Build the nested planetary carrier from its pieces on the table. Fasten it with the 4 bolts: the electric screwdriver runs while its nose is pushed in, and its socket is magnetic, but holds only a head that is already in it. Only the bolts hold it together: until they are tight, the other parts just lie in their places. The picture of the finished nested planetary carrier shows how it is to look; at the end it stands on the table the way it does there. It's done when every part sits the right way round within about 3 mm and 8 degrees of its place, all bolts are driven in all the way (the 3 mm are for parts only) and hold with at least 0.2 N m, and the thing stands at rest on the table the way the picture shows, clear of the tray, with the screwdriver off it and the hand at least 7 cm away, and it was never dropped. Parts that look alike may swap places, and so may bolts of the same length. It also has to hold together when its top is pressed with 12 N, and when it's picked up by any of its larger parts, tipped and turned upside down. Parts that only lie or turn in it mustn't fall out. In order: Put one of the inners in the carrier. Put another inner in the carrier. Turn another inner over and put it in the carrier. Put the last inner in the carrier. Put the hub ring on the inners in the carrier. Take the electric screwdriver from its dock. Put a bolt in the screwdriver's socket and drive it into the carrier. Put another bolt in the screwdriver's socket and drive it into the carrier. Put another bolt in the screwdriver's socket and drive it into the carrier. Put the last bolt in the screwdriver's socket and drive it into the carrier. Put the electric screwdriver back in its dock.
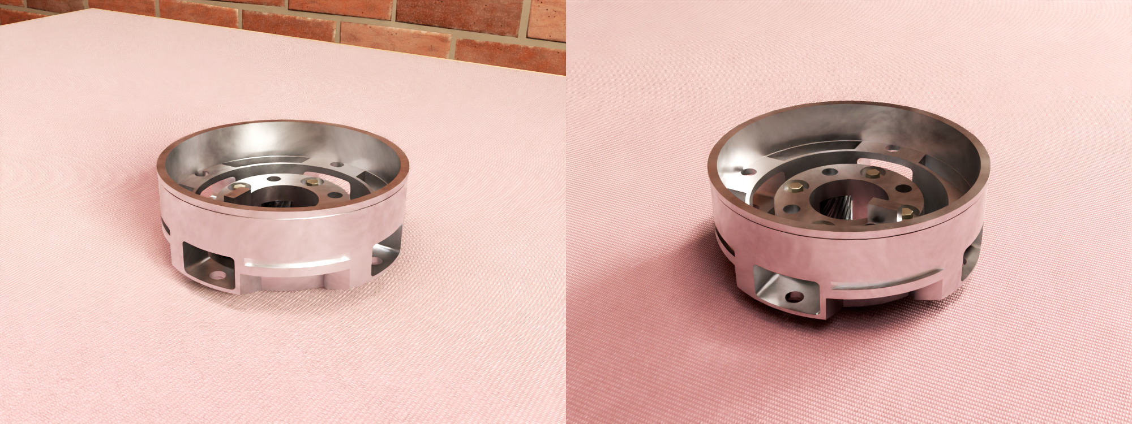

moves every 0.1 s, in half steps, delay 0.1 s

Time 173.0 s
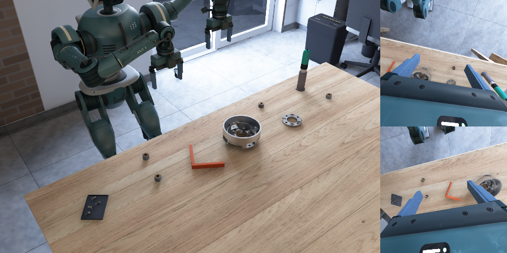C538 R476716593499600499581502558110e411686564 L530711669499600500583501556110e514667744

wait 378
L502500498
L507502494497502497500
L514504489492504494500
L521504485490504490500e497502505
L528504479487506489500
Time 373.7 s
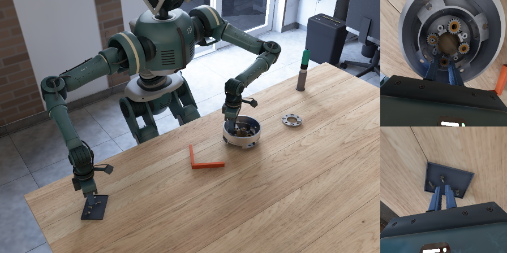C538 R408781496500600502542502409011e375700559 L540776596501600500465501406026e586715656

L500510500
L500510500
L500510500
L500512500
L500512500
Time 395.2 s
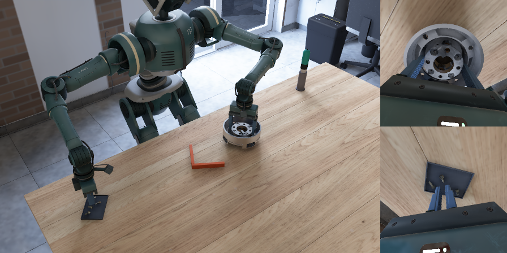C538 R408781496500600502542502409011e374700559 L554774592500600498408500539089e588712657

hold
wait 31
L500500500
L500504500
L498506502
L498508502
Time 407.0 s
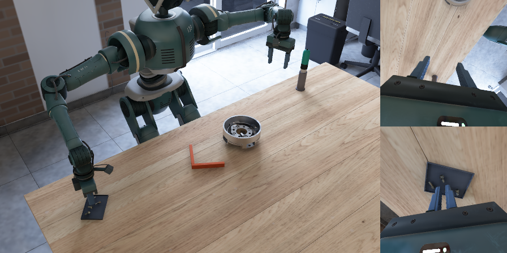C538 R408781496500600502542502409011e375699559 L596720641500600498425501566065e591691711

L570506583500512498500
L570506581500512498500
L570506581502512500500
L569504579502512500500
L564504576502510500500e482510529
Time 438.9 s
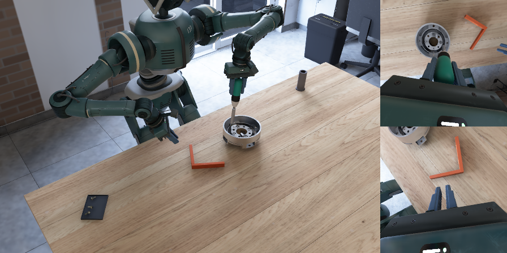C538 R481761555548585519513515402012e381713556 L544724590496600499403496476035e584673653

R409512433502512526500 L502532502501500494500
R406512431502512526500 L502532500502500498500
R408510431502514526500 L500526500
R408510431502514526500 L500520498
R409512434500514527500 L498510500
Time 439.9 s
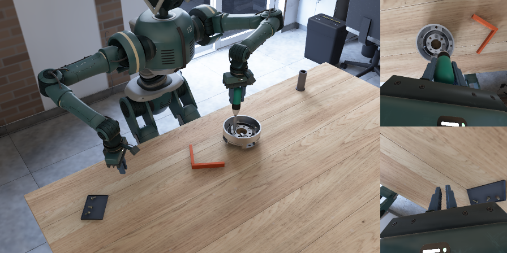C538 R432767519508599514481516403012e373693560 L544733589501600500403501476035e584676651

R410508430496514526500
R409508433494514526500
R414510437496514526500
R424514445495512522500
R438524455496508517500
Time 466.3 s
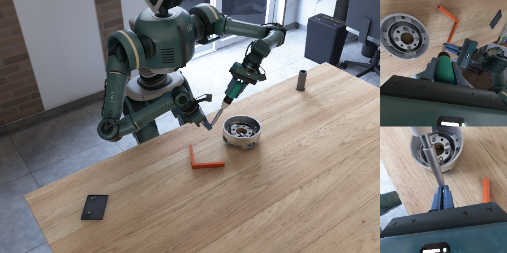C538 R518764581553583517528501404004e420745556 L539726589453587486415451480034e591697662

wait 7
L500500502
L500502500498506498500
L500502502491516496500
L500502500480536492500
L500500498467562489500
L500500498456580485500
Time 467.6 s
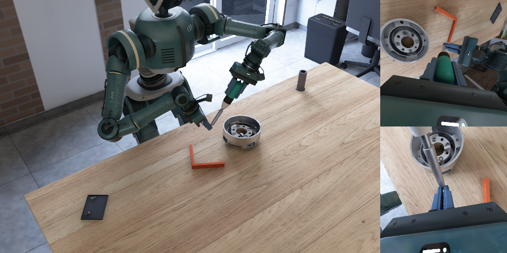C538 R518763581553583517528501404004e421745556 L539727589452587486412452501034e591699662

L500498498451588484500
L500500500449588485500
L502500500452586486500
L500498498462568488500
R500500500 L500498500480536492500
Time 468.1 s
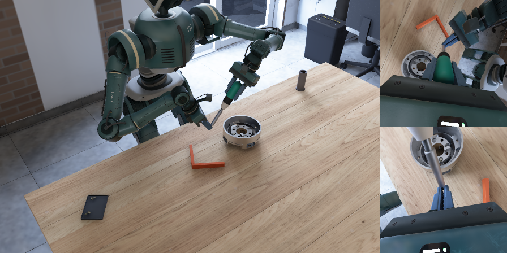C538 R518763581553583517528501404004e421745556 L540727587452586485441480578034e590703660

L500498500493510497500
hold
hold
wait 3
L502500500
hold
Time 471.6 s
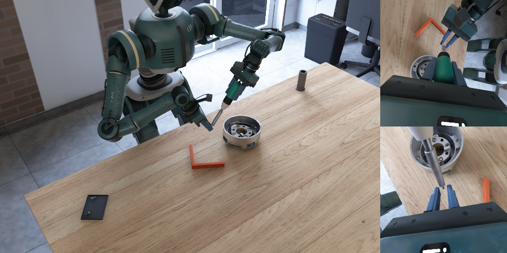C538 R518763581553583517528502404018e421745556 L540727587452587485448486584034e590703660

R489486496 L515484503502500498500
R482480492498500502500 L520482506502500491500
R472478484498500502494 L527482510503500485500e505470503
R457480473497500505500e464474488 L538488512506500480500
R442484460496498509500 L546490514507500476500
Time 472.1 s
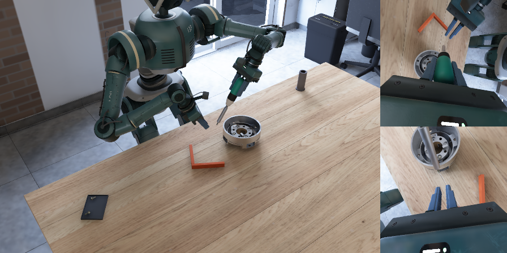C538 R512759577551584516528501404012e416742554 L546723589461591488446488584034e591697661

R431490448496496511500 L547492516507500470500
R423504440495496513500 L543500519509500465500
R417508433493498516500 L545500516509500467500
R415512431494498518500 L540504513509500469500
R414510427494496518500 L535510510508500473500e498476500
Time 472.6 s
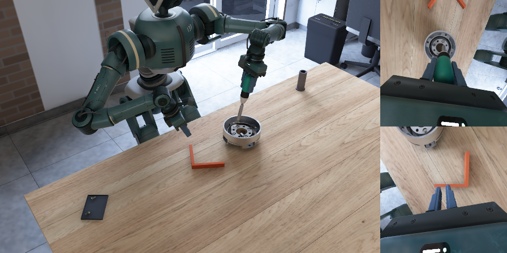C538 R491759561540591512530500405012e396727552 L558723593489599496444498583034e591690661

R413510425494496518500 L529518510506500480500e501476504
R415510425491496516500 L520528508503500487500
R416510427491496516500 L513532505501500494500
R414514427494496518500 L505538503502500498500
R416510427494498518500 L502526500
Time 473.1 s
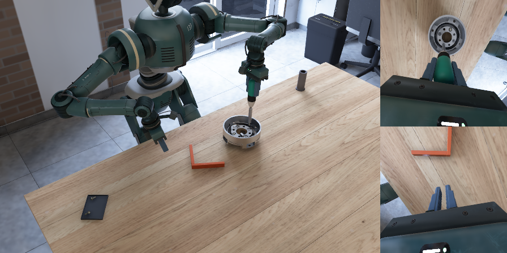C538 R468762541525597508534499406012e381709556 L563730595500600499444501583034e591689662

R416510429491498516500 L498518500
R412510430493496516500 L500508500
R412508428494496518500
R412508428494496518500
R414508427494496518500
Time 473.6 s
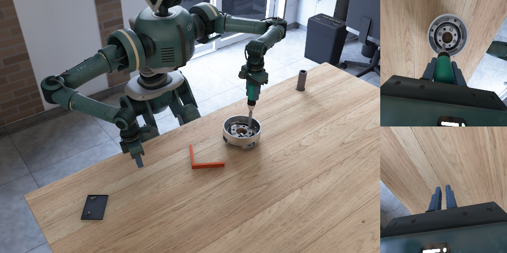C538 R448764524512599503537498407012e376699558 L563733595500600499444501583034e591690662

R414508429494498518500
R412510430494498518500
R412510428494496518500
R412508430494496518500
R414508429494496518500
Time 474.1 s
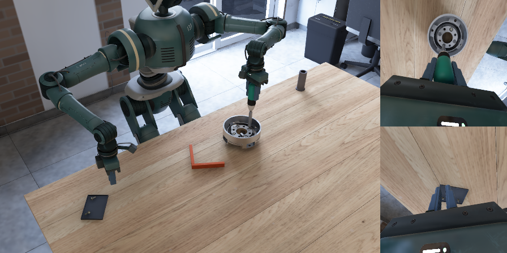C538 R423767503495600497540500408012e375696559 L563733595500600499444501583034e591690662

R414508429494496518500
R421510432493496516500
R431516440495498513500
R444524451497498513500
R461532466496498509500
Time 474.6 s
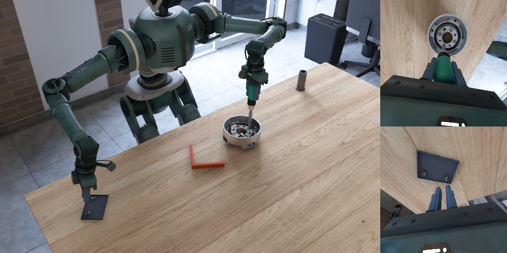C538 R403771486481598493543502410012e378703557 L563733595500600499444501583034e591690662

R477538479
R490538490497500503500
R497532497
R500522500
R502512500
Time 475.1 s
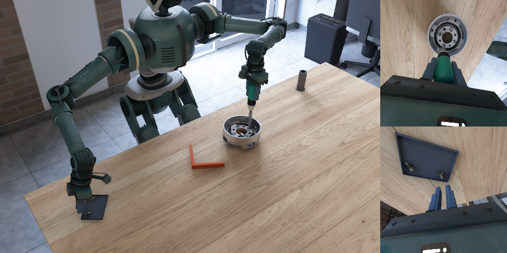C538 R400779483479597492543502410012e380708556 L563733595500600499444501583034e591690662

R502506500
hold
hold
hold
hold
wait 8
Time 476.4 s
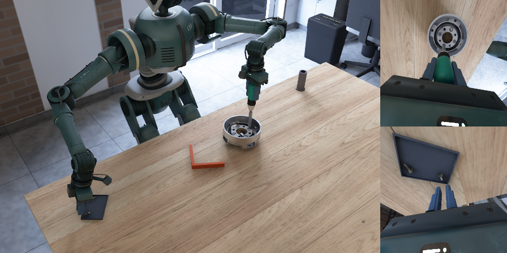C538 R400780483479597491543501410012e380709556 L563733595500600499444501583034e591690662

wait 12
L500500500
L498504502
L498508502
L498508500
L498506500
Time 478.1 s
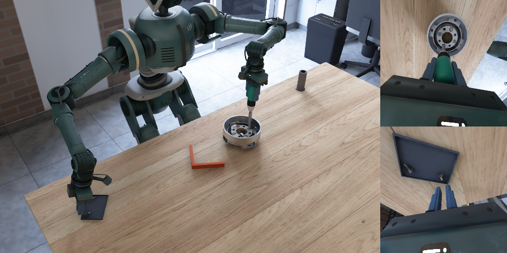C538 R400780483479597491543501410012e380709556 L563735595500600499444501583034e591691662

L498506500
L500504500
L500502500
hold
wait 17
L500502500
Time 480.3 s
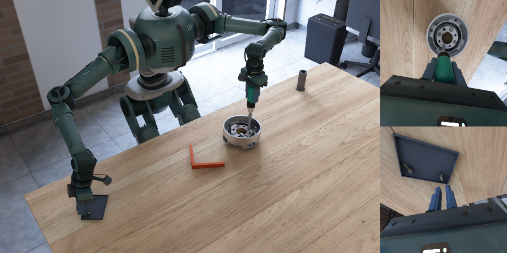C538 R400780483479597491543501410012e380709556 L562736595500600499444501583034e591692662

L500508500
L500512500
L500512500
L498512500
L498514500
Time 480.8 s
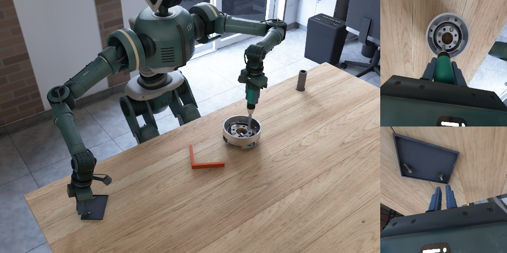C538 R400780483479597491543501410012e380709556 L562738595500600499444501583034e591693662

L500512500
L500512500
L500514500
hold
L500514500
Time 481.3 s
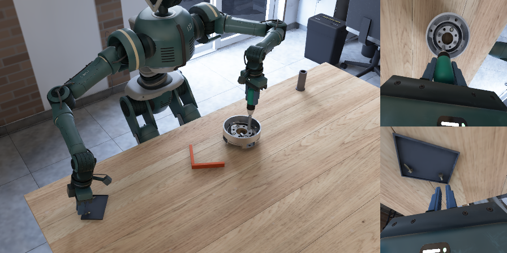C538 R400780483479597491543501410012e380709556 L562739595500600499444501583034e591693662

hold
L500514500
hold
L500514500
L500516500
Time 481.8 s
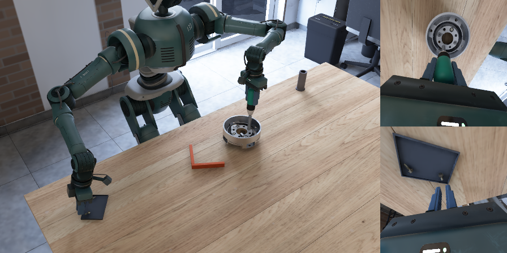C538 R400780483479597491543501410012e380709556 L562739595500600499444501583034e591693662

hold
hold
hold
hold
hold
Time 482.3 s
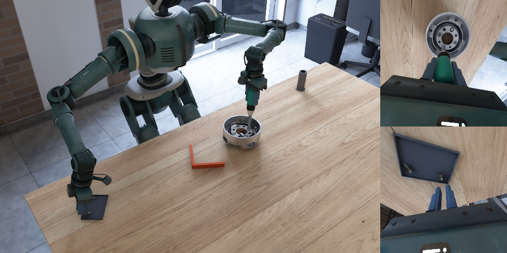C538 R400780483479597491543501410012e380709556 L562739595500600499444501583034e591693662

L500514500
hold
L500514500
hold
L500516500
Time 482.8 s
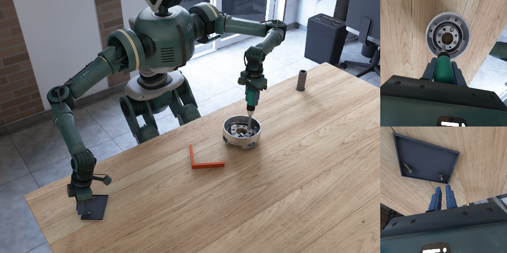C538 R400780483479597491543501410012e380709556 L562740595500600499444501583034e591694662

hold
hold
hold
hold
hold
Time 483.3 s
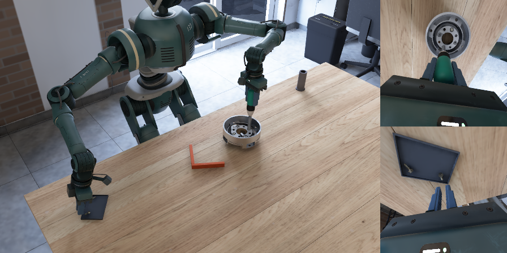C538 R400780483479597491543501410012e380709556 L562740595500600499444501583034e591694662

L500514500
hold
L498516500
hold
hold
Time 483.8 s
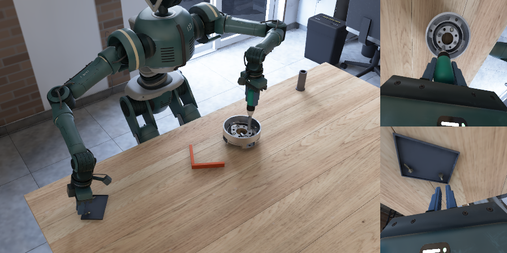C538 R400780483479597491543501410012e380709556 L562740595500600499444501583034e591694662

L500516500
hold
hold
Le495554497
hold
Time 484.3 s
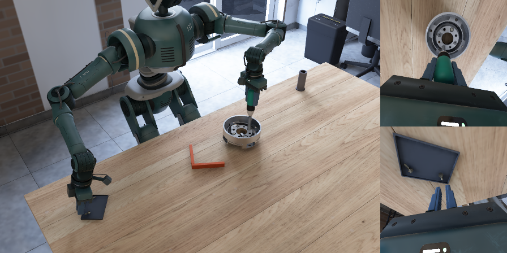C538 R400780483479597491543501410012e380709556 L562740595501600499444501583034e591697662

hold
hold
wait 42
R502502500
R504502501
R507504503
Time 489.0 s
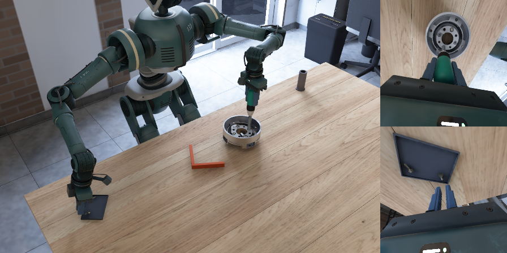C538 R400780483479597491543501410012e380709556 L562740595500600499444501583034e591700662

R509506502
R511508502502500500500
R511508502
R509508502
R507508503
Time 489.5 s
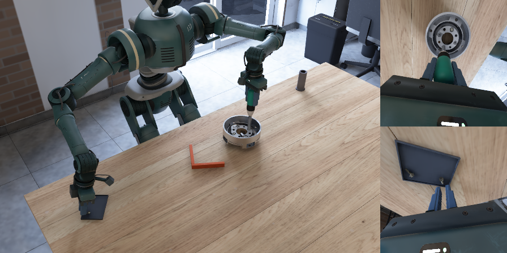C538 R402781484479597492543502410012e381710556 L562740595500600499444501583034e591700662

R504510501
R504512501
R502512500
R502512500
R500510498
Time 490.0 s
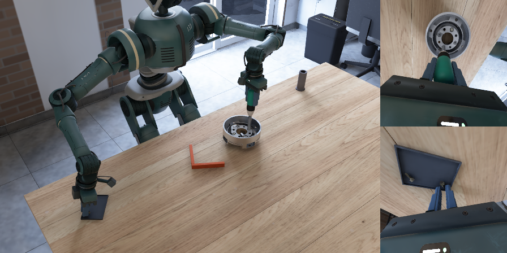C538 R403784484479597492543502410012e382711556 L562740595500600499444501583034e591700662

hold
R500502500
hold
hold
hold
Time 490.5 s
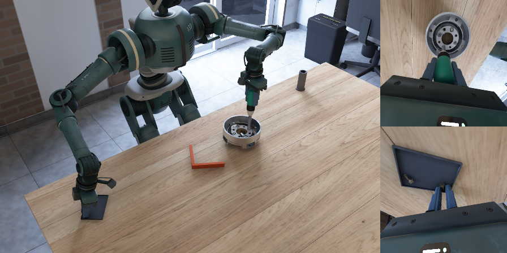C538 R403785484479597492543502410012e382712556 L562740595500600499444501583034e591700662

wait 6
R502500498500498502488
hold
R502502500500500500500
R500502500
hold
hold
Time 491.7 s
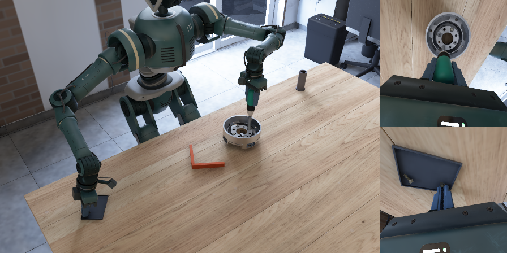C538 R403785484479597492544502410004e382712556 L562740595500600499444501583034e591700662

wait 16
R500500500 L500514500
R500496500 L500512500
R502488500 L500504500
R510478506502500498500 L500490500
R520470514501500496500 L498474498
R533464527503502493500 L494456499499500504500e502472498
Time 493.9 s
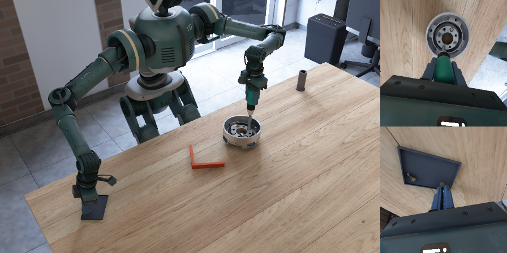C538 R404782485480598492544502410004e381710556 L563739595500600499444501583034e591699662

R544462539504504489500 L487440495498500509500e502456500
R559462552505504487500e481466508 L480440494495500515500
R569464562505504485500 L471446490493500522500e500482502
R578472571506504482500e484470510 L466460487493500530500
R577468569506504480500 L462464484490500535500e501502504
